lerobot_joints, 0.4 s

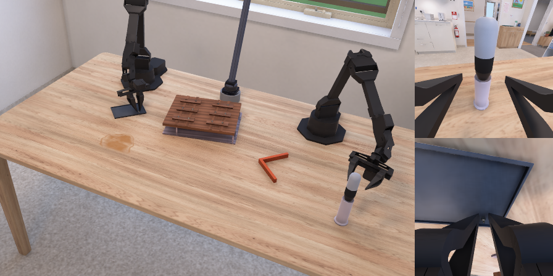R joints 18 -6 146 34 26 112, 313 -334 17, 21 33 -92, -84 54 0, 13. L joints -42 18 113 97 55 52, 525 666 141, 92 -27 -29, -28 -96 0, 62. Camera 1721 614 1085, -74 -31 -59, -42 91 4
{"right_j1.pos": 18.1, "right_j2.pos": -6.3, "right_j3.pos": 145.9, "right_j4.pos": 34.2, "right_j5.pos": 26.3, "right_j6.pos": 111.7, "right_grip.pos": 20, "left_j1.pos": -42.1, "left_j2.pos": 17.6, "left_j3.pos": 113.0, "left_j4.pos": 97.3, "left_j5.pos": 55.4, "left_j6.pos": 51.9, "left_grip.pos": 94}

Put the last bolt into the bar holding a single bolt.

{"right_j1.pos": 17.8, "right_j2.pos": -6.3, "right_j3.pos": 145.9, "right_j4.pos": 34.4, "right_j5.pos": 26.1, "right_j6.pos": 111.6, "right_grip.pos": 0, "left_j1.pos": -42.1, "left_j2.pos": 17.6, "left_j3.pos": 113.0, "left_j4.pos": 97.3, "left_j5.pos": 55.4, "left_j6.pos": 51.9, "left_grip.pos": 94}
